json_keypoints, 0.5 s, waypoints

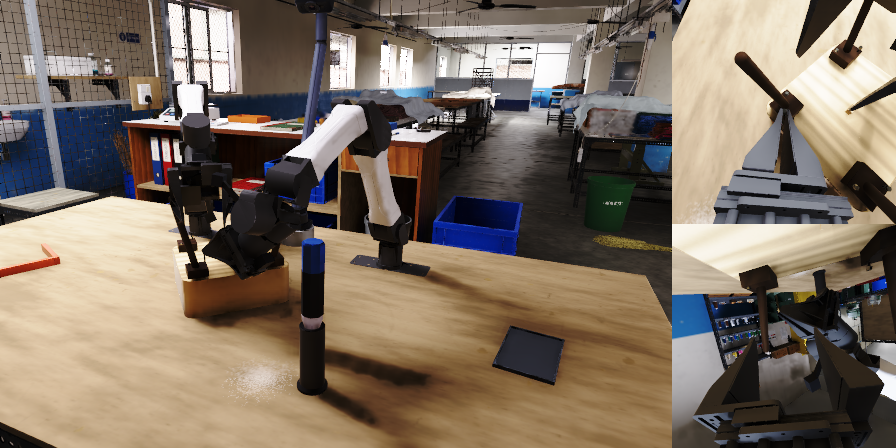R 414 9 933, 69 59 -42, -65 76 0, 74. L 457 50 898, 7 -77 -64, -98 6 -18, 6. Camera 1135 604 1220, -88 -37 -30, -39 92 2
{"right": {"points": [331.3, -61.8, 982.9, 444.9, -26.7, 933.0, 383.4, 44.9, 932.7]}, "left": {"points": [449.3, 141.8, 974.4, 444.8, 50.5, 895.7, 470.1, 49.0, 900.2]}}

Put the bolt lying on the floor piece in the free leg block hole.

{"right": {"points": [331.4, -61.8, 983.3, 445.0, -26.7, 933.2, 383.5, 44.9, 933.0]}, "left": {"points": [448.4, 139.1, 971.3, 446.7, 47.6, 893.1, 466.4, 46.4, 896.6]}}
